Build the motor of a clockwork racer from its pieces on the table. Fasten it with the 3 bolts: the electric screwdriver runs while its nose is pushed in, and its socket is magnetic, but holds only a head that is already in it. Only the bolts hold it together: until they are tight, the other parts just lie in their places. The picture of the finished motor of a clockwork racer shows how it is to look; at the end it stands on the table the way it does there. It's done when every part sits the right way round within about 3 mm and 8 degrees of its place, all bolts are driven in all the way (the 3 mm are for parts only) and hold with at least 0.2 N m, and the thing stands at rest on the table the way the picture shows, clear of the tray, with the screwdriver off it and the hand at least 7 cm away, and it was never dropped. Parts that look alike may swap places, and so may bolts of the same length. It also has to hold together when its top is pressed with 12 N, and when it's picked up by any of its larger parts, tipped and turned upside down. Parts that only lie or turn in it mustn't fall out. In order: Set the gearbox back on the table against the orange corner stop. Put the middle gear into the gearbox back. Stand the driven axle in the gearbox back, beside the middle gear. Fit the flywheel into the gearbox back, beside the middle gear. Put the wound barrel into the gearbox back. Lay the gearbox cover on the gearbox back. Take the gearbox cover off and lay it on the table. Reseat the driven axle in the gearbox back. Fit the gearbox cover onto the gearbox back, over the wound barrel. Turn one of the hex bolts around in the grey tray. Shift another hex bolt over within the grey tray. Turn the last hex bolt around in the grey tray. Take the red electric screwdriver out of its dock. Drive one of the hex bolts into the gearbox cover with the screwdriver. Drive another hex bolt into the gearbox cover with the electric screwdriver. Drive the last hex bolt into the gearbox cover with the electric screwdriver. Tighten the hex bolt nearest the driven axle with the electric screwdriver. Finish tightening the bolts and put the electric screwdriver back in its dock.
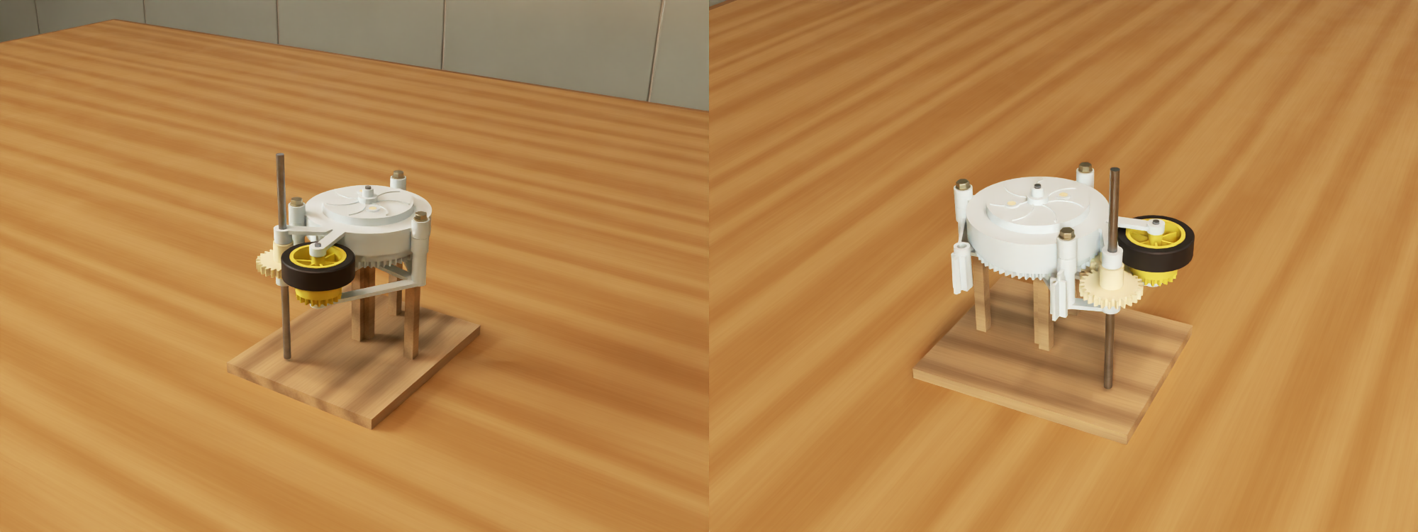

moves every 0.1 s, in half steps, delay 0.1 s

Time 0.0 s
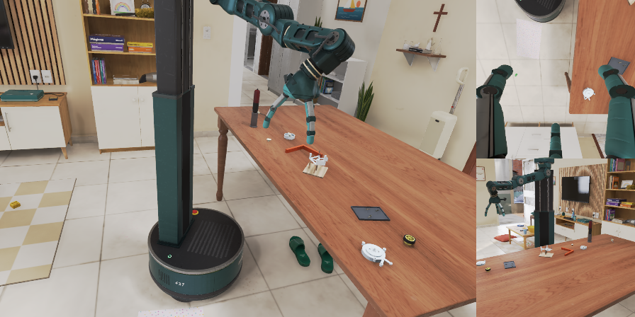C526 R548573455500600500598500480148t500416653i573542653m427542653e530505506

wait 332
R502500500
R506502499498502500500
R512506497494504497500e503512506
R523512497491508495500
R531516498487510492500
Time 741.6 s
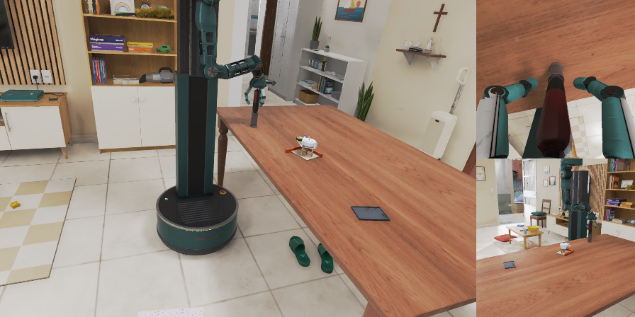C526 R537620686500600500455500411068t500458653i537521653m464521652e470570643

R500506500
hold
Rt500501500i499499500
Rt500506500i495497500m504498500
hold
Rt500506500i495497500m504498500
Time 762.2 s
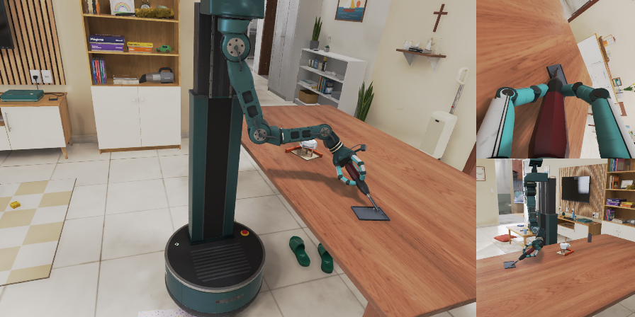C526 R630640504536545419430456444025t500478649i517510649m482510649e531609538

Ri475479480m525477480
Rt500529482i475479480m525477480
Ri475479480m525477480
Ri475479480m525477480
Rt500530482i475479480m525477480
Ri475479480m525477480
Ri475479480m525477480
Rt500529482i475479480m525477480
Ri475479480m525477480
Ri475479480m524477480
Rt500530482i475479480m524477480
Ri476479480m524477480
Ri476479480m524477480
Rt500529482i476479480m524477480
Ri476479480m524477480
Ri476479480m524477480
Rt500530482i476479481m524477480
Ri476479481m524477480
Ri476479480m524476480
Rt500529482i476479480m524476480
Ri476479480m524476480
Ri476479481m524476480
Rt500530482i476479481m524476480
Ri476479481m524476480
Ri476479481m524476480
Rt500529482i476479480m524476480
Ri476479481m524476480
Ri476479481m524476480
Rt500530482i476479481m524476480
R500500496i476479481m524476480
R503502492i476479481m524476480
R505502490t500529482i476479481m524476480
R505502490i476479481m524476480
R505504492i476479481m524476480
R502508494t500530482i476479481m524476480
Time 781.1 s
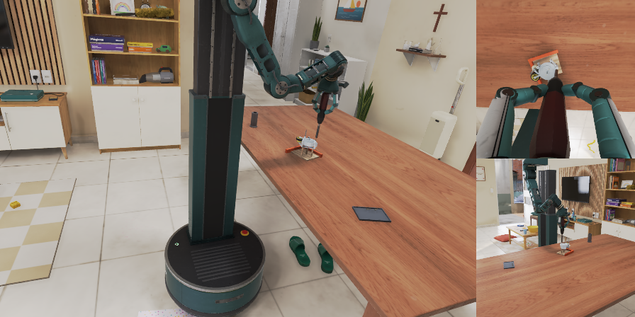C526 R606595585498600503480503402025t500478649i517510649m482510649e544563549

Rt499530482i480477483m521474481
Rt499530482i480477483m521474482
Rt499530482i480477483m521474482
Rt499530482i480477483m521474481
Rt499530482i480477483m521474481
Rt499530482i480477483m521474481
Rt499530482i480477483m521475482
Rt499530482i481477483m521475482
Rt499530482i481477483m521475482
Rt499530482i481477483m521475482
Rt499530482i481477483m521475482
Rt499530482i481477483m521475482
Rt499530482i481477483m521475482
Rt499530482i481477483m521475482
Rt499530482i481477483m521475482
Rt499530482i481477483m521475482
Rt499530482i481477483m521475482
Rt499530482i481477483m521475482
Rt499530482i481477483m521475482
Rt499530482i481477483m521475482
Rt499530482i481477483m521475482
Rt499530482i481477483m521475482
Rt499530482i481477483m521475482
Rt499530482i481477483m521475482
Rt499530482i481477483m521475482
Rt499530482i481477483m521475482
Rt499530482i481477483m521475482
Rt499530482i481477483m521475482
Rt499530482i481477483m521475482
Rt499530482i481476483m521475482
Rt499530482i481476483m521475482
Rt499530482i481476483m521475482
Rt499530482i481476482m521475481
Rt499530482i481476482m521475481
Rt499530482i481476482m521475481
Rt499530482i481476483m521475482
Rt499530482i481476483m521475482
Rt499530482i481476483m521475482
Rt499530482i481476482m521475481
Rt499530482i481476482m521475481
Rt499530482i481476482m521475481
Rt499530482i481476482m521475481
Rt499529482i481476482m521475481
Rt499529482i481476482m521475481
Rt499530482i481476483m521475482
Rt499530482i481476483m521475482
Rt499530482i481476483m521475482
Rt499530482i481476482m521475481
Rt499530482i481476482m521475481
Rt499529482i481476482m521475481
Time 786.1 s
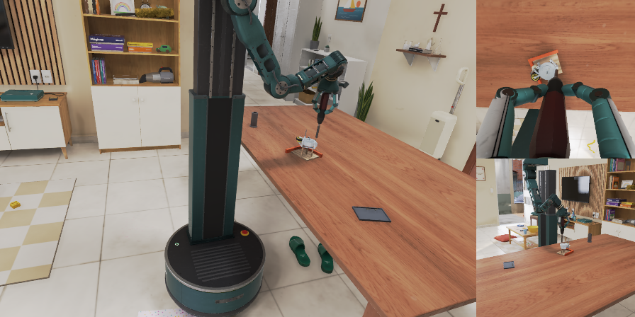C526 R606595585498600503480503402025t500478649i517510649m482510649e544563549

Rt499529482i481476482m521475481
Rt499530482i481476483m521475482
Rt499530482i481476483m521475482
Rt499530482i481476483m521475482
Rt499529482i481476482m521475481
Rt499529482i481476482m521475481
Rt499530482i481476483m521475482
Rt499530482i481476483m521475482
Rt499530482i481476483m521475482
Rt499529482i481476482m521475481
Rt499529482i481476482m521475481
Rt499530482i481476483m521475482
Rt499530482i481476483m521475482
Rt499530482i481476483m521475482
Rt499529482i481476482m521475481
Rt499529482i481476482m521475481
Rt499530482i481476483m521475482
Rt499530482i481476483m521475482
Rt499530482i481476483m521475482
Rt499529482i481476482m521475481
Rt499529482i481476482m521475481
Rt499530482i481476482m521475481
Rt499530482i482476483m521475482
Rt499530482i482476483m521475482
Rt499529482i482476482m521475481
Rt499529482i482476482m521475481
Rt499530482i482475483m521475482
Rt499530482i482476483m521475482
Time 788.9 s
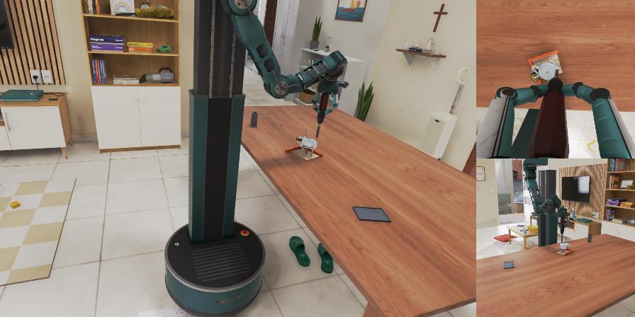C526 R606595585498600503480503402025t500478649i517510649m482510649e544563549

Rt499530482i482476483m521475482
Rt499529482i482476483m521475481
Rt499529482i482476483m521475481
Rt499530482i482476483m521475482
Rt499530482i482475483m521475482
Rt499530482i482475483m521475482
Rt499529482i482475483m521475481
Rt499529482i482475483m521475481
Rt499530482i482475483m521475481
Rt499530482i482475483m521475482
Rt499530482i482475483m521475481
Rt499529482i482475483m521475481
Rt499529482i482475483m521475481
Rt499530482i482475483m521475481
Rt499530482i482475483m521475482
Rt499530482i482475483m521475481
Rt499529482i482475483m521475481
Rt499529482i482475483m521475481
Rt499530482i482475483m521475481
Rt499530482i482475484m521475482
Rt499530482i482475483m521475481
Rt499529482i482475483m521475481
Rt499529482i482475483m521475481
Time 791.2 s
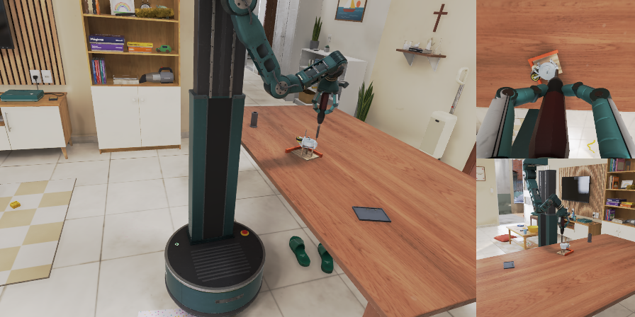C526 R606595585498600503480503402025t500478649i517510649m482510649e544563549

Rt499530482i482475483m521475481
Rt499530482i482475484m521475482
Rt499530482i482475483m521475481
Rt499530482i482475483m521475481
Rt499530482i482475483m521475481
Rt499529482i482475483m521475481
Rt499529482i482475483m521475481
Rt499530482i482475483m521475481
Rt499530482i482475484m521475482
Rt499530482i483475483m521475481
Rt499530482i483475483m521475481
Rt499530482i483475483m521475481
Rt499530482i483475483m521475481
Rt499530482i483475483m521475481
Rt499530482i483475483m521475481
Rt499530482i483475483m521475481
Rt499530482i483475483m521475481
Rt499530482i483475483m521475481
Rt499530482i483475483m521475481
Rt499530482i483475483m521475481
Rt499530482i483475483m521475481
Rt499530482i483475483m521475481
Rt499530482i483475483m521475481
Rt499530482i483475483m521475481
Rt499530482i483475483m521475481
Rt499530482i483475483m521475481
Rt499530482i483475483m521475481
Rt499530482i483475483m521475481
Rt499530482i483475483m521475481
R500498500t499530482i483475483m521475481
R502500502t499530482i483475483m521475481
R502502502t499530482i483475483m521475481
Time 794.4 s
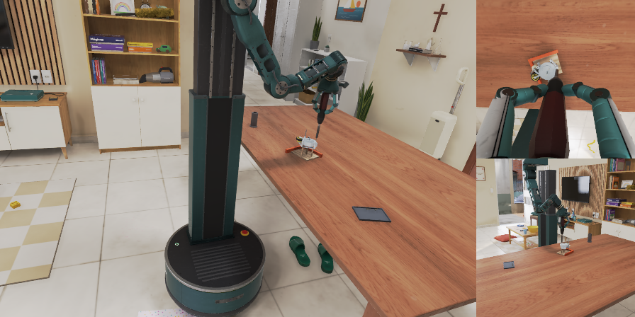C526 R606595585498600503480503402025t500478649i517510649m482510649e544563549

R500502500t499530482i483475484m521475482
Rt499530482i483475484m521475482
Rt499530482i483475483m521475481
R500498500t499530482i483474483m521475481
Rt499530482i483475483m521475481
Rt499530482i483475484m521475482
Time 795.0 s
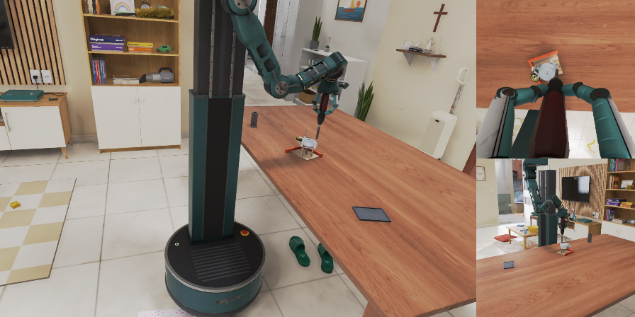C526 R606596585498600503480503402025t500478649i517510649m482510649e544563549

Rt499530482i483475483m521475481
Rt499530482i483475483m521475481
Rt499530482i483475483m521475481
Rt499530482i483475484m521475482
Rt499530482i483475484m521475482
Rt499530482i483475484m521475482
Rt499530482i483475483m521475481
Rt499530482i483475483m522475481
Rt499530482i483475483m522475481
Rt499530482i483475483m521475481
Rt499530482i483475484m521475481
Rt499530482i483475484m521475481
Rt499530482i483475484m522475481
Rt499530482i483475484m522475482
Rt499530482i483475484m522475481
Rt499530482i483475484m522475481
Rt499530482i483475484m522475481
Rt499530482i483475484m522475481
Rt499530482i483475484m522475481
Rt499530482i483475484m522475481
Rt499530482i483475484m522475481
Rt499530482i483475484m522475481
Rt499530482i483475484m522475481
Rt499530482i483475484m522475481
Rt499530482i483475484m522475481
Rt499530482i483475484m522475481
Rt499530482i483475484m522475481
Rt499530482i483475484m522475481
Rt499530482i483475484m522475481
Rt499530482i483475484m522475481
Rt499530482i483475484m522475481
Rt499530482i483475484m522475481
Rt499530482i483475484m522475481
Rt499530482i483475484m522475481
R496500498t499530482i483475484m522475481
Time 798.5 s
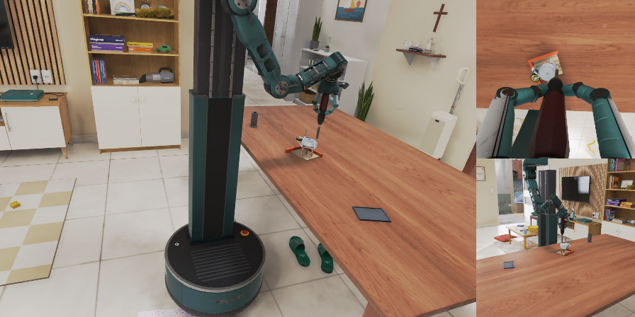C526 R606596585498600503480503402025t500478649i517510649m482510649e544563549

Rt499530482i483475484m522475481
R498500500t499529482i483475484m522475481
R498500500t499530482i483475484m522475481
R498500500t499530482i483475484m522475481
R498500500t499530482i483475484m522475481
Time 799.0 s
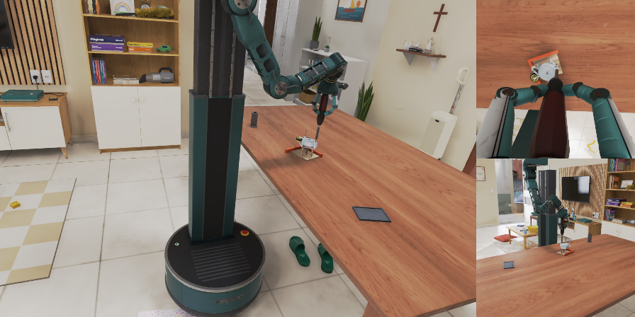C526 R605597585498600503480503402025t500478649i517510649m482510649e544564549

R500500500t499530482i483475484m522475481
R500502500t499529482i483475484m522475481
R500504500t499529482i483475484m522475481
Rt499529482i483475484m522475481
Rt499529482i484475484m522475481
Rt499529482i484475484m522475481
Rt499529482i484475484m522475481
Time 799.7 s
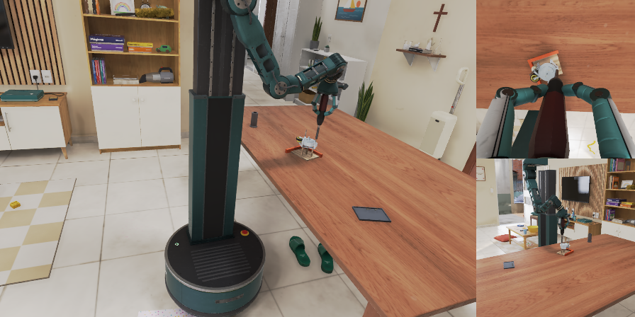C526 R606598585498600503480503402025t500478649i517510649m482510649e544564549

Rt499529483i484475484m522475481
Rt499529483i484475484m522475481
R498500500t499529483i484475484m522475481
R498496500t499529482i484475484m522475481
R500494500t499529482i484475484m522475481
R500490500t499530482i484475484m522475481
R500488500t499530482i484475484m522475481
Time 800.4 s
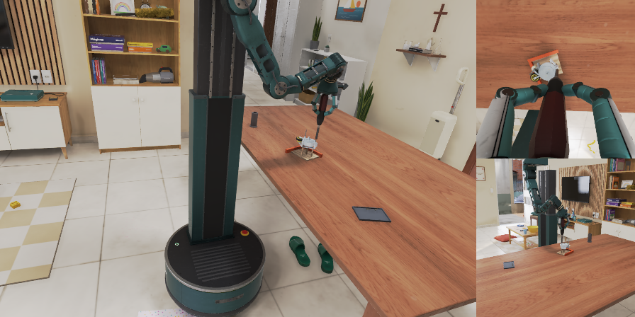C526 R605597585498600503480503402025t500478649i517510649m482510649e544564549

Rt499529482i484475484m522475481
Rt499529482i484475484m522475481
Rt499529482i484475484m522475481
Rt499529482i484475484m522475481
Rt499530482i484475484m522475481
Rt499530482i484475484m522475481
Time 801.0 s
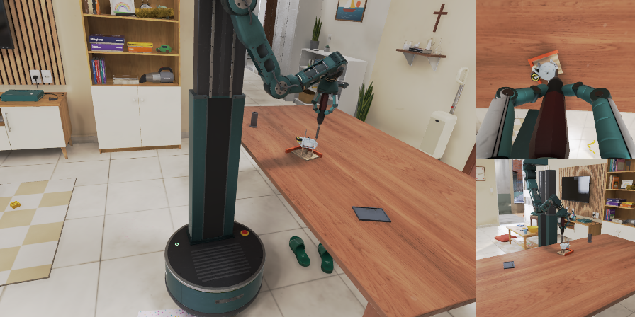C526 R606596585498600503480503402025t500478649i517510649m482510649e544564549

Rt499529482i484475484m522475481
Rt499529482i484475484m522475481
Rt499529482i484475484m522475481
Rt499530482i484475484m522475481
Rt499530482i484475484m522475481
Rt499529482i484475484m522475481
Rt499529482i484475484m522475481
Rt499529482i484475484m522475481
Rt499530482i484475484m522475481
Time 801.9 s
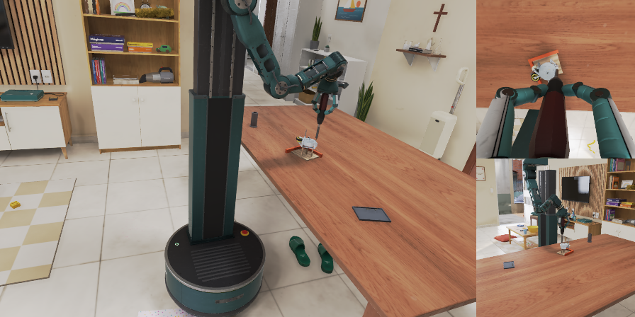C526 R606596585498600503480503402025t500478649i517510649m482510649e544564549

Rt499530482i484475484m522475481
Rt499529482i484475484m522475481
Rt499529483i484475485m522475481
Rt499529482i484475484m522475481
Rt499530482i484475484m522475481
Rt499530482i484475484m522475481
Rt499529482i484475484m522475481
Rt499529483i484475485m522475481
Rt499529482i484475484m522475481
Rt499530482i484475484m522475481
Rt499530482i484475485m522475481
Rt499529482i484475484m522475481
Rt499529483i484475485m522475481
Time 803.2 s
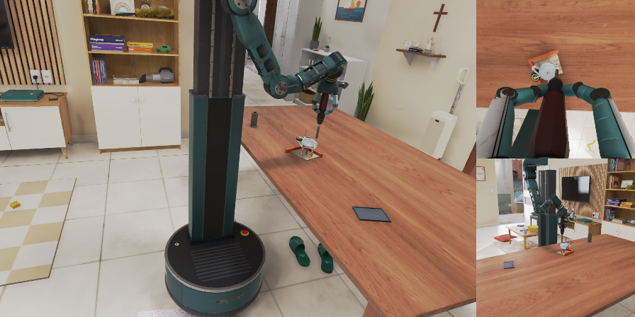C526 R606596585498600503480503402025t500478649i517510649m482510649e544564549

Rt499529483i484475485m522475481
Rt499530482i484475485m522475481
Rt499530482i484475485m522475481
Rt499529482i484475485m522475481
Rt499529483i484475485m522475481
Rt499529483i484475485m522475481
Rt499530482i484475485m522475481
Rt499530482i484475485m522475481
Rt499529482i484475485m522475481
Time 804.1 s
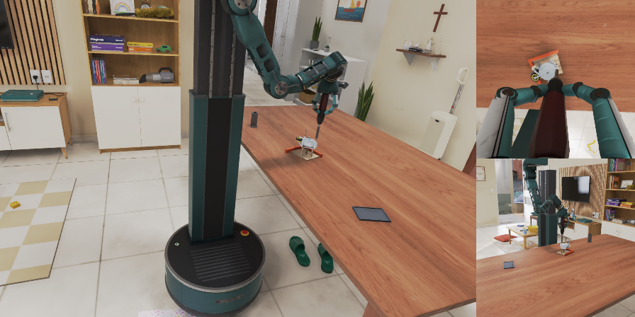C526 R606596585498600503480503402025t500478649i517510649m482510649e544564549

R500498500t499529483i484475485m522475481
R502500500t499529483i484475485m522475481
R500502498t499530482i484475485m522475481
R498502498t499530482i484475485m522475481
Rt499529482i484475485m522475481
R498500500t499529483i484475485m522475481
Rt499529483i484475485m522475481
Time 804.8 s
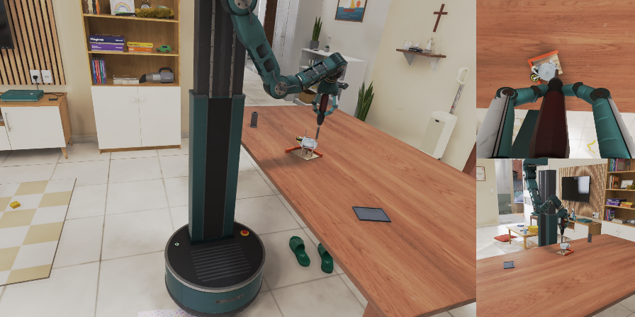C526 R606597585498600503480503402025t500478649i517510649m482510649e544564549

R500500500t499530482i484475485m522475481
R500500500t499530482i484475485m522475481
R500500500t499529482i484475485m522475481
R500502500t499529483i484475485m522475481
Rt499529483i484475485m522475481
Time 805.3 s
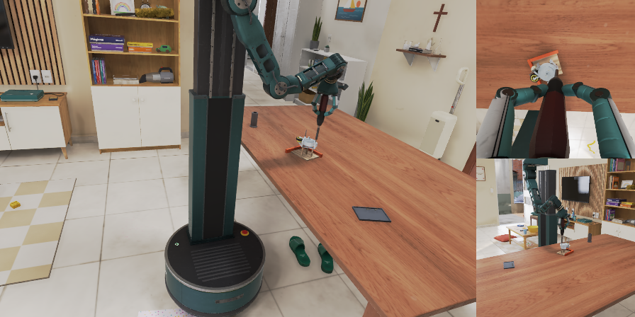C526 R606598585498600503480503402025t500478649i517510649m482510649e544564549

Rt499530482i484475485m522475481
Rt499530482i484475485m522475481
Rt499530482i484475485m522475481
Rt499529483i484475485m522475481
Rt499529483i484475485m522475481
Rt499529482i484475485m522475481
Rt499530482i484475485m522475481
Rt499530482i484475485m522475481
Rt499529482i484475485m522475481
Rt499529483i484475485m522475481
Rt499529483i484475485m522475481
Rt499530482i484475485m522475481
Rt499530482i484475485m522475481
Rt499530482i484475485m522475481
Rt499529483i484475485m522475481
Rt499529483i484475485m522475481
Rt499529482i484475485m522475481
Rt499530482i484475485m522475481
Rt499530482i484475485m522475481
Rt499529482i484475485m522475481
Rt499529483i484475485m522475481
Rt499529483i484475485m522475481
Rt499530482i484475485m522475481
Rt499530482i484475485m522475481
Rt499530482i484475485m522475481
Rt499529483i484475485m522475481
Rt499529483i484475485m522475481
Rt499529482i484475485m522475481
Rt499530482i484475485m522475481
Rt499530482i484475485m522475481
Rt499529482i484475485m522475481
Rt499529483i484475485m522475481
Rt499529482i484475485m522475481
Rt499530482i484475485m522475481
R498498500t499530482i484475485m522475481
R498502500t499529482i484475485m522475481
R500504500t499529483i484475485m522475481
R500504500t499529482i484475485m522475481
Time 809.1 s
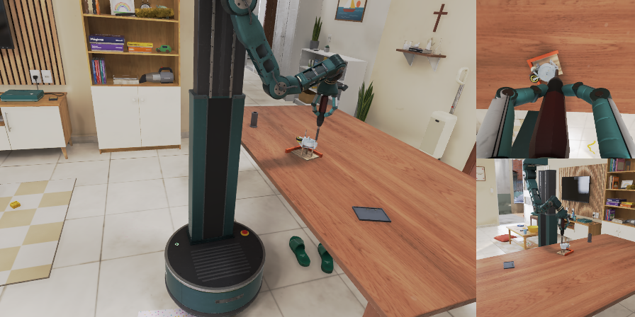C526 R606599585498600503480503402025t500478649i517510649m482510649e543564549

Rt499530482i484475485m522475481
R498500498t499530482i484475485m522475481
Rt499529482i484475485m522475481
Rt499529483i484475485m522475481
Rt499529483i484475485m522475481
Rt499530482i484475485m522475481
Rt499530482i484475485m522475481
Rt499529482i484475485m522475480
Rt499529483i484475485m522475481
Rt499529483i484475485m522475481
R498500500t499530482i484475485m522475481
Rt499530482i484475485m522475481
Rt499529483i484475485m522475481
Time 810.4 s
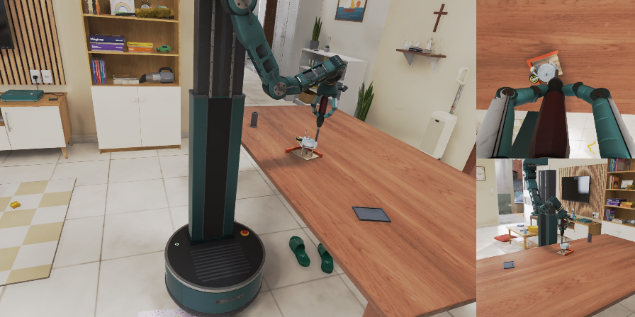C526 R606600585498600503480503402025t500478649i517510649m482510649e543564549

R500500500t499529483i484475485m522475481
Rt499529483i484475485m522475481
Rt499529482i484475485m522475480
Rt499529482i484475485m522475480
Rt499529482i484475485m522475480
R500504500t499529483i484475485m522475481
R500508500t499529483i484475485m522475481
R498510500t499529483i484475485m522475481
Rt499529483i484475485m522475481
Rt499529483i484475485m522475481
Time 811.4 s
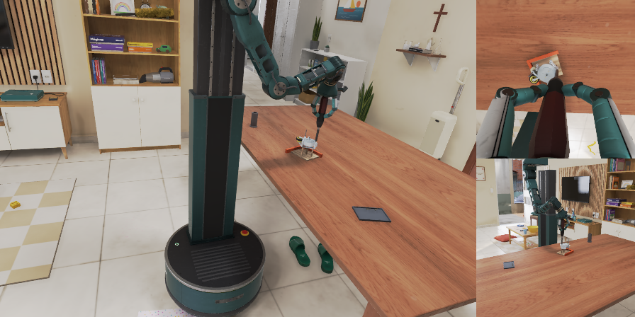C526 R606600585498600504480503402025t500478649i517510649m482510648e543564549

Rt499529483i484475485m522475481
Rt499529483i484475485m522475481
Rt499529483i484475485m522475481
Rt499529483i484475485m522475481
R500508498t499529483i484475485m522475481
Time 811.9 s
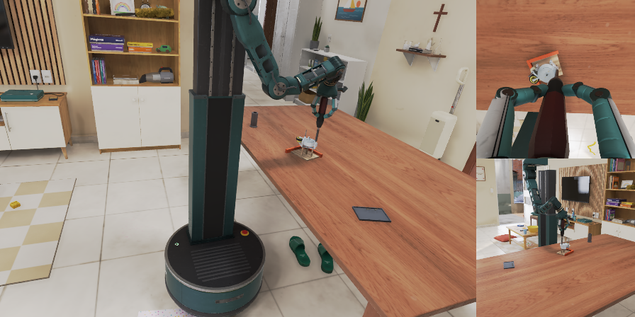C526 R606600585498600504480503402025t500478649i517510649m482510648e543564549

Rt499529483i484475485m522475481
Rt499529483i484475485m522475481
Rt499529483i484475485m522475481
Rt499529483i484475485m522475481
R498506500t499529483i484475485m522475481
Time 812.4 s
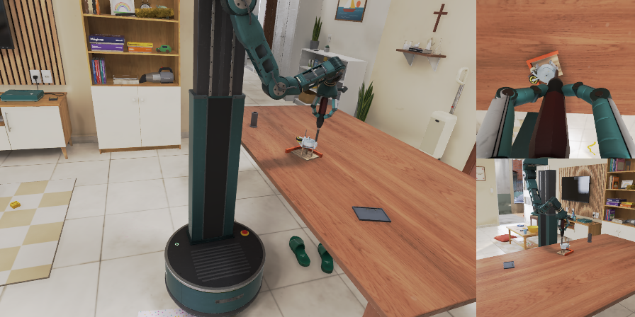C526 R606601585498600504480503402025t500478649i517510649m482510648e543564549

Rt499529483i484475485m522475481
Rt499529483i484475485m522475481
Rt499529483i484475485m522475481
Rt499529483i484475485m522475481
Rt499529483i484475485m522475481
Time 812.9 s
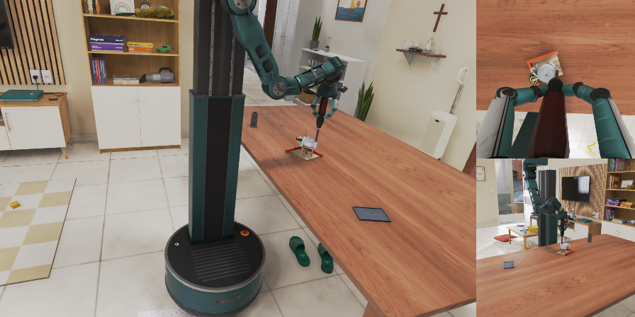C526 R606601585498600504480503402025t500478649i517510649m482510648e543564549

Rt499529483i484475485m522475481
Rt499529483i484475485m522475481
Rt499529483i484475485m522475481
Rt499529483i484475485m522475481
Rt499529483i484475485m522475481
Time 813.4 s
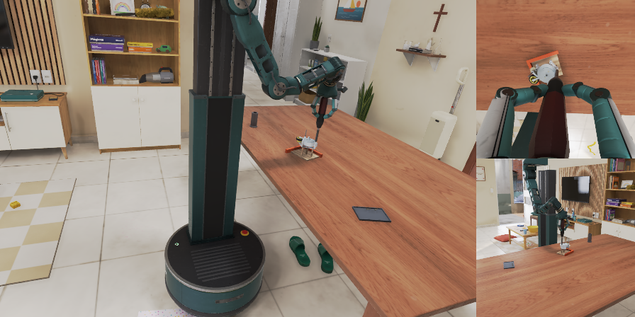C526 R606601585498600504480503402025t500478649i517510649m482510648e543564549

Rt499529483i484475485m522475481
Rt499529483i484475485m522475481
Rt499529483i484475485m522475481
Rt499529483i484475485m522475481
Rt499529483i484475485m522475481
Rt499529483i484475485m522475481
Rt499529483i484475485m522475481
Rt499529483i484475485m522475481
Rt499529483i484475485m522475481
Rt499529483i484475485m522475481
Rt499529482i484475485m522475481
Rt499529482i484475485m522475481
Rt499529483i484475485m522475481
Rt499529483i484475485m522475481
Rt499529483i484475485m522475481
Rt499529483i484475485m522475481
Rt499529483i484475485m522475481
Rt499529483i484475485m522475481
Rt499529483i484475485m522475481
Rt499529483i484475485m522475481
Rt499529483i484475485m522475481
R500506500t499529483i484475485m522475481
R500508500t499529483i484475486m522475481
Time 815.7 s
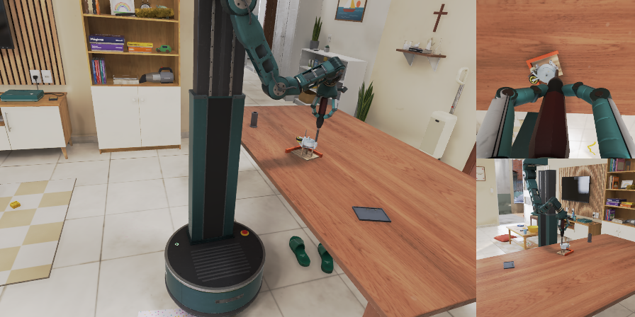C526 R606601585498600504480503402025t500478649i517510649m482510648e543564549

R500508500t499529483i484475485m522475481
R498508500t499529483i484475485m522475481
Rt499529483i484475485m522475481
Rt499529483i484475485m522475481
Rt499529482i484475485m522475481
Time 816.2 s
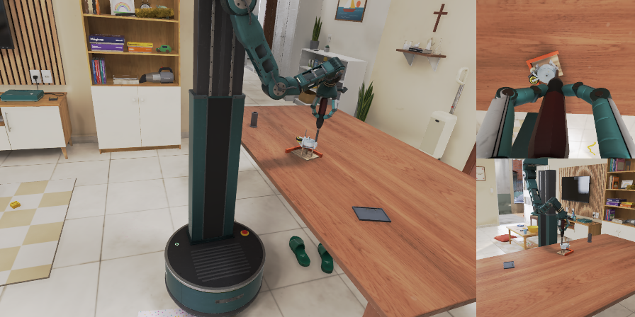C526 R606601585498600504480503402025t500478649i517510649m482510648e543564549

Rt499529482i484475485m522475481
Rt499529482i484475485m522475481
Rt499529483i484475485m522475481
Rt499529483i484475485m522475481
Rt499529483i484475485m522475481
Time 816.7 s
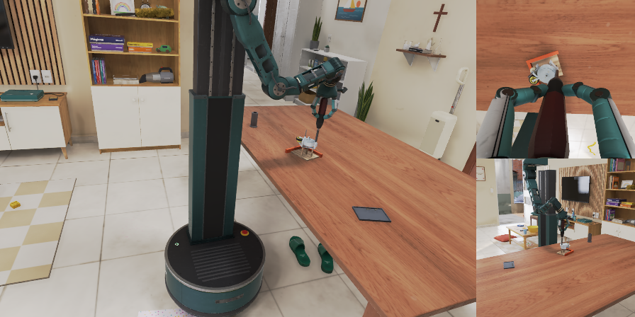C526 R606601585498600504480503402025t500478649i517510649m482510648e543565549

Rt499529482i484475485m522475481
Rt499529482i484475485m522475481
Rt499529482i484475485m522475481
Rt499529483i484475486m522475481
Rt499529483i484475485m522475481
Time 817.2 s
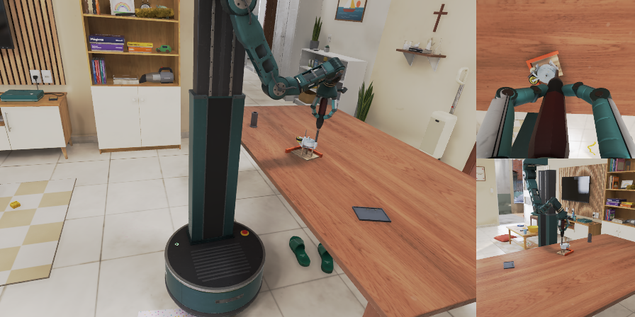C526 R606602585498600504480503402025t500478649i517510649m482510648e543565549

Rt499529482i484475485m522475481
Rt499529482i484475485m522475481
Rt499529482i484475485m522475481
Rt499529482i484475485m522475481
Rt499529483i484475486m522475481
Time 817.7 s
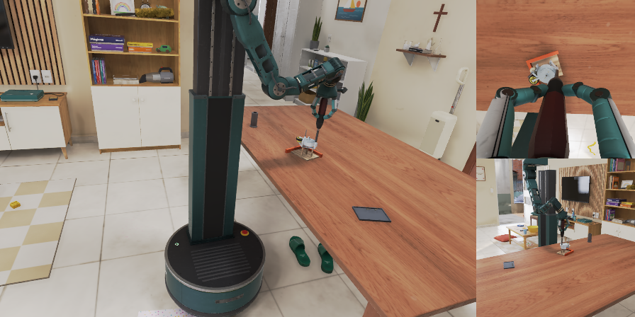C526 R606602585498600504480503402025t500478649i517510649m482510648e543565549

Rt499529483i484475486m522475481
Rt499529482i484475485m522475481
Rt499529482i484475485m522475481
Rt499529482i484475485m522475481
Rt499529482i484475485m522475481
Rt499529483i484475486m522475481
Rt499529483i484475486m522475481
Rt499529482i484475485m522475481
Rt499529482i484475485m522475481
Rt499529482i484475485m522475481
Rt499529482i484475485m522475481
Rt499529482i484475485m522475481
Rt499529482i484475485m522475481
Rt499529483i484475486m522475481
Rt499529483i484475486m522475481
Rt499529482i484475485m522475481
Rt499529482i484475485m522475481
Rt499529482i484475485m522475481
Rt499529482i484475485m522475481
Rt499529483i484475486m522475481
Rt499529483i484475486m522475481
Rt499529482i484475485m522475481
Rt499529482i484475485m522475481
R500502498t499529482i484475485m522475481
R500500498t499529482i484475485m522475481
Rt499529482i484475485m522475481
R500500500t499529482i484475485m522475481
Rt499529483i484475486m522475481
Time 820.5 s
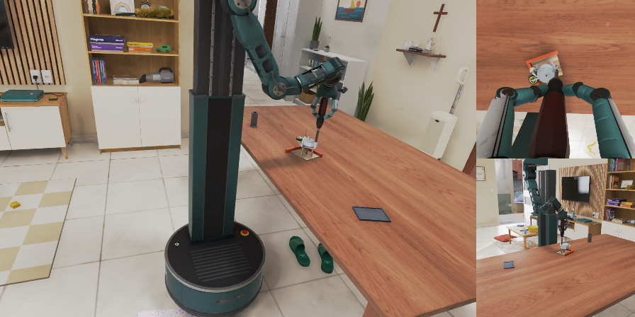C526 R606601585498600503480503402025t500478649i517510649m482510648e543564549

Rt499529482i484475485m522475481
Rt499529482i484475485m522475481
Rt499529482i484475485m522475481
Rt499529482i484475485m522475481
R498504500t499529482i484475485m522475481
R498508500t499529482i484475485m522475481
